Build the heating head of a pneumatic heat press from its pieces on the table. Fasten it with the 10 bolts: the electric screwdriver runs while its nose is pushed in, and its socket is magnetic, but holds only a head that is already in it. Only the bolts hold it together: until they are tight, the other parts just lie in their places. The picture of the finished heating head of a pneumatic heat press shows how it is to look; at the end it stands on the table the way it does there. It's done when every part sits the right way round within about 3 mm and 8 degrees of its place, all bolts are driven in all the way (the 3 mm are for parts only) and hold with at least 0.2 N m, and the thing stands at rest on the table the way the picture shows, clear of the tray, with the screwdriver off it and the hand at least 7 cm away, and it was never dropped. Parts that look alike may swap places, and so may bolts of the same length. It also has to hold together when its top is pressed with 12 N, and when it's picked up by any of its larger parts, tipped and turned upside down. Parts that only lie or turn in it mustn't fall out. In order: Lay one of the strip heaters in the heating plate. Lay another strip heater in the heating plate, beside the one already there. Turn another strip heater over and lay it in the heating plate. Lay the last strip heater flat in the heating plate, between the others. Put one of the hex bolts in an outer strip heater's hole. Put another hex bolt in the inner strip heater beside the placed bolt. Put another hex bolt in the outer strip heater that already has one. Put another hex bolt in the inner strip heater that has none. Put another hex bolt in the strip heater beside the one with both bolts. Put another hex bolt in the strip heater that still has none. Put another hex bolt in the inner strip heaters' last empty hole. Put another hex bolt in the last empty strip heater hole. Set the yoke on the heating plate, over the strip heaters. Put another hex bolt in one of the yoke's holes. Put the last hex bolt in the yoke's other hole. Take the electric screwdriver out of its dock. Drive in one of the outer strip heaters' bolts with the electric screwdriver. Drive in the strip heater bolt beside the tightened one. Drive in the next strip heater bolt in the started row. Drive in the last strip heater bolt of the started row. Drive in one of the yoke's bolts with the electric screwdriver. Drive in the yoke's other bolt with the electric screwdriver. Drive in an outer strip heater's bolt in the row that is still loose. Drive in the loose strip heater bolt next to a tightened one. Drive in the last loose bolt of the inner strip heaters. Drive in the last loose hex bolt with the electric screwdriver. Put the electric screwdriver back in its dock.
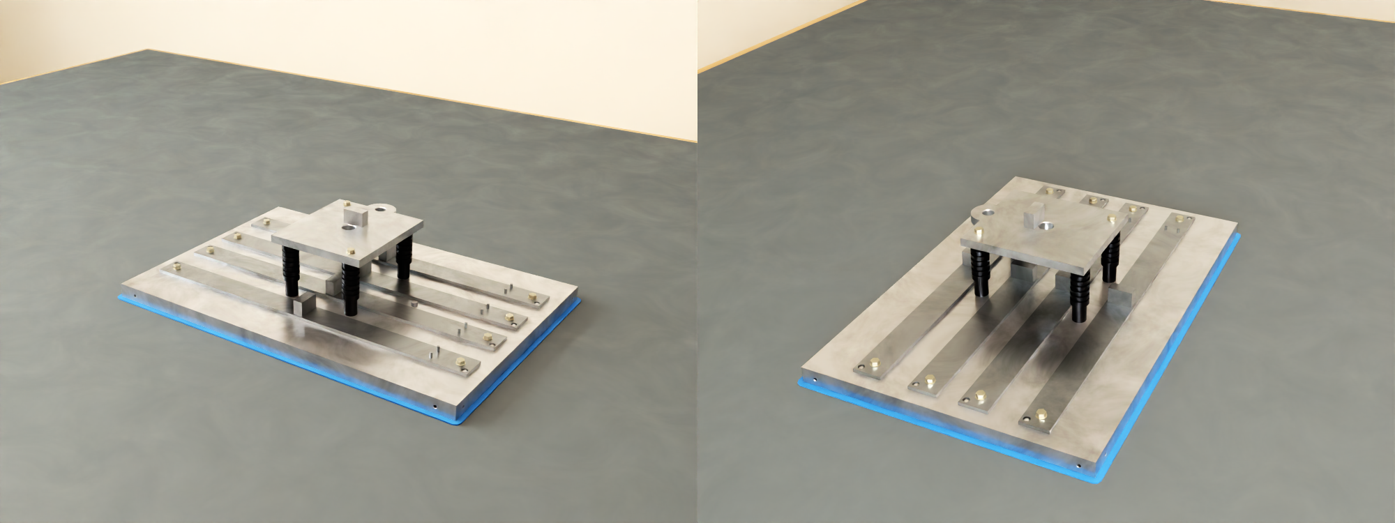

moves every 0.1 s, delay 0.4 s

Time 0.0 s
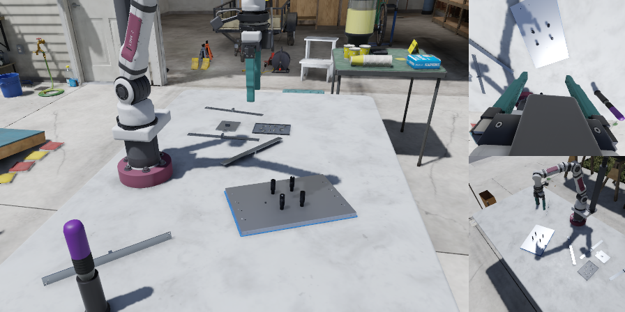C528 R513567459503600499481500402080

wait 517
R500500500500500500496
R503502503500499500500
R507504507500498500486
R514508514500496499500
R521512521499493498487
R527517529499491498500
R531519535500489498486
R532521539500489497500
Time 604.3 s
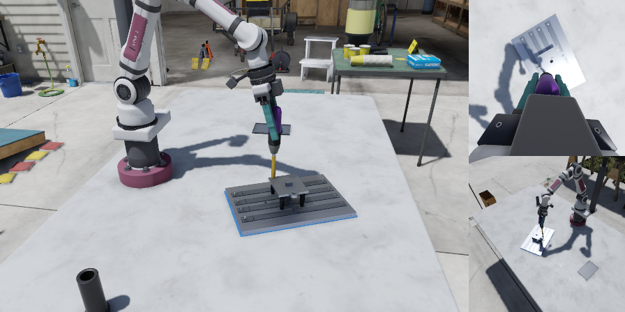C528 R528598468528596490465500406033

hold
hold
hold
hold
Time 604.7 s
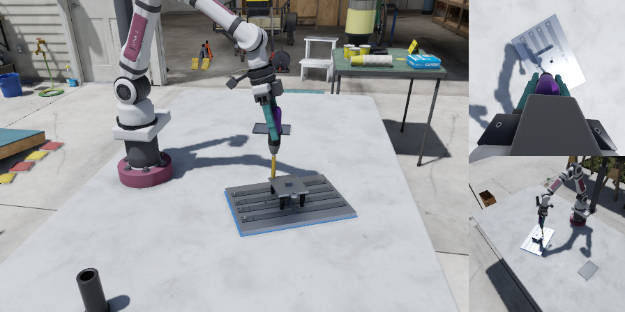C528 R528598468528595490465500406033

R500505499
hold
R499505499
hold
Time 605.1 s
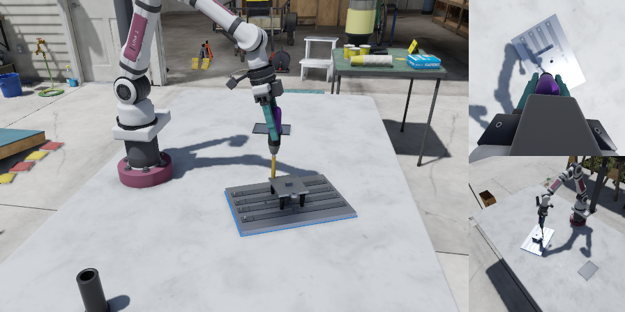C528 R528598468528595490465500406033

R499506499
hold
hold
R500506500
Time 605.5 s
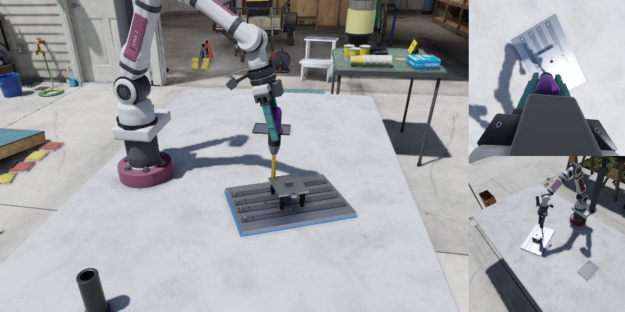C528 R528598468528596490465500406033

hold
hold
hold
hold
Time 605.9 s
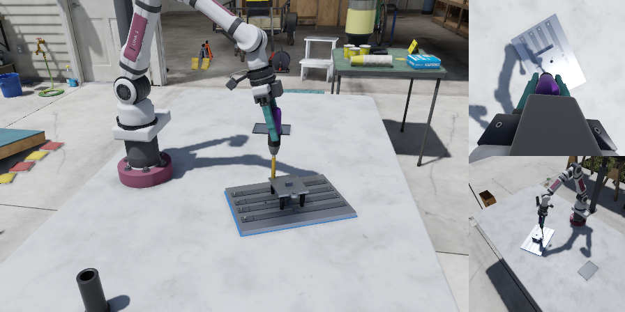C528 R528598468528595490465500406033

hold
hold
hold
hold
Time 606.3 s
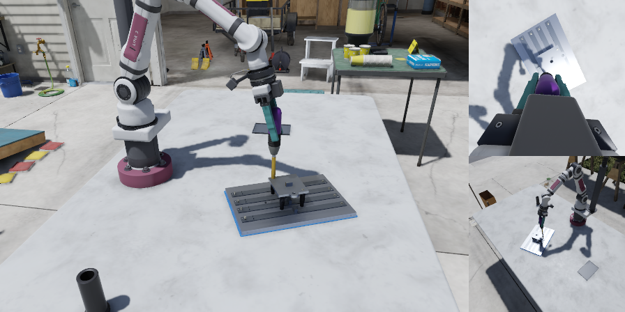C528 R528598468528596490465500406033

hold
hold
hold
hold
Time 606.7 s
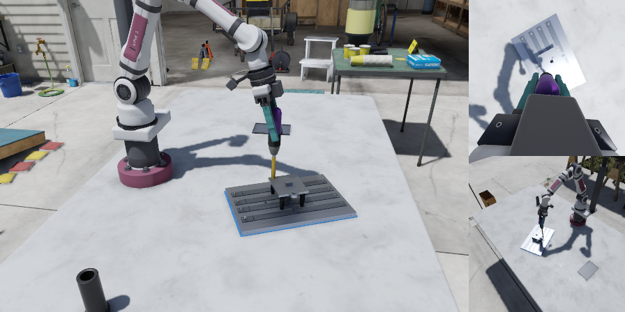C528 R528598468528596490466500406033

hold
hold
hold
hold
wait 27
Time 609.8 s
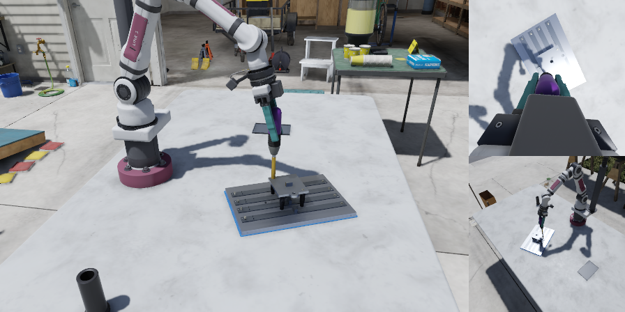C528 R528598468528596490465500406033

hold
hold
hold
hold
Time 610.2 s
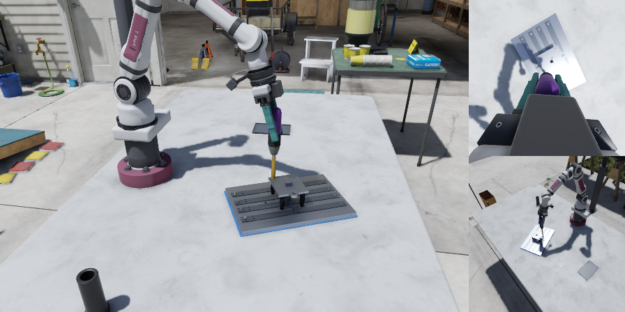C528 R528598468528596490465500406033

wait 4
R499503500
R499499500
R496492500500501501500
R492486499
R482483500500502502500
R474485502500504501500
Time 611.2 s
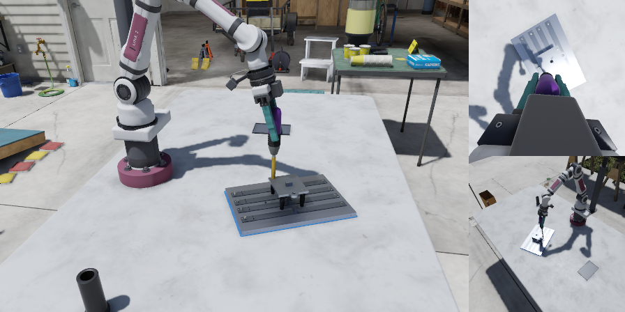C528 R528598468528595490465500406033

R465495502500505500500
R460506502500506500500
R461516502500506501500
R466522502500505501500
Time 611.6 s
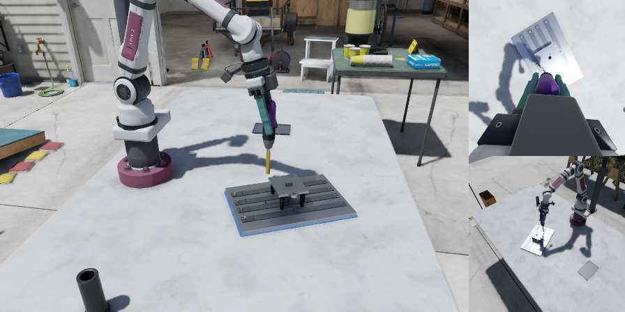C528 R523593468527596489463500407033

R476522501500503501500
R485520501500502501500
R492515501
R496508501
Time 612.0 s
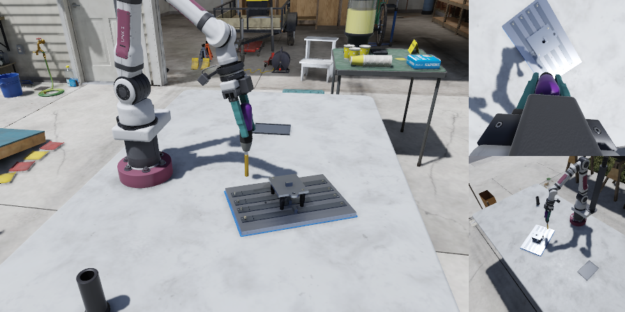C528 R507597469527595487456500410033

R499503501
hold
hold
hold
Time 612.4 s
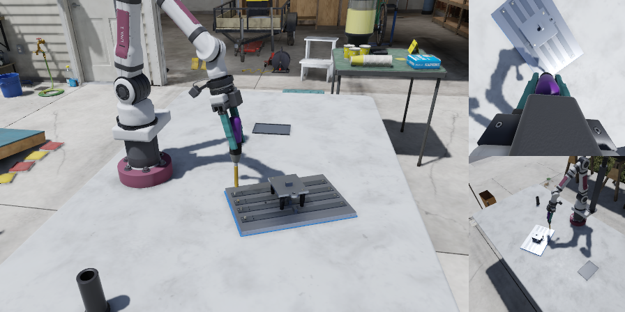C528 R502605469526596486453500412033

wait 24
R499499499
R498500497
R497501496
R497502496
R498501497
R499501498
